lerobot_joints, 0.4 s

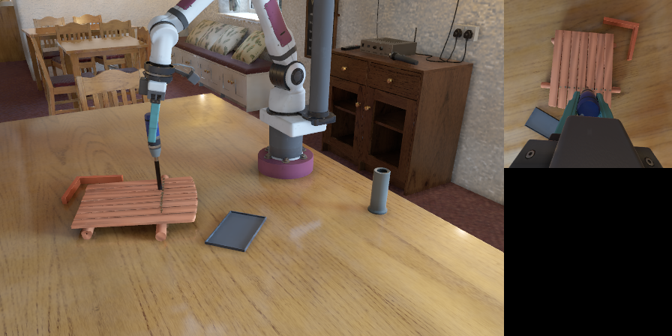R joints -8 18 107 -22 54 19, 409 36 194, 18 -7 -98, -35 -94 0, 30. Camera 664 1038 550, -43 -81 -41, -88 47 -1
{"j1.pos": -8.3, "j2.pos": 17.9, "j3.pos": 106.6, "j4.pos": -21.7, "j5.pos": 53.5, "j6.pos": 19.3, "grip.pos": 38}

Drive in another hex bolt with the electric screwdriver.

{"j1.pos": -8.3, "j2.pos": 17.8, "j3.pos": 106.6, "j4.pos": -21.7, "j5.pos": 53.6, "j6.pos": 19.3, "grip.pos": 26}
